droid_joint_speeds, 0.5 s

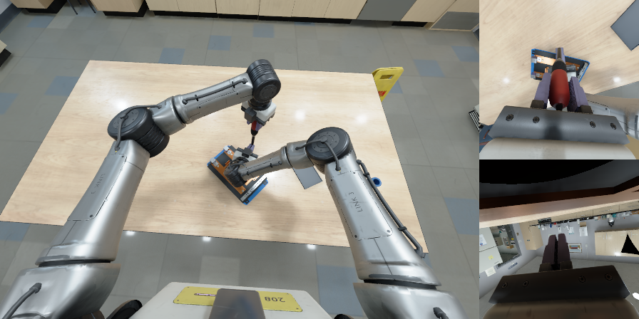R joints 75 2 -130 90 19 -97 -43, 529 -31 69, 85 -33 -41, 36 93 -1, 2. L joints 77 8 -77 81 75 -100 31, 543 -36 257, -1 1 -100, -63 -78 0, 29. Torso joints 369. Base. Camera 216 3 732, 36 2 -93, 5 -100 0

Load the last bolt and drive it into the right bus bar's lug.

[0.00, 0.00, 0.00, 0.00, 0.00, 0.00, 0.00, 1.00, 0.03, 0.01, -0.05, 0.01, 0.03, 0.03, -0.59, 1.00, 0.000, 0.000, 0.000, 0.000]
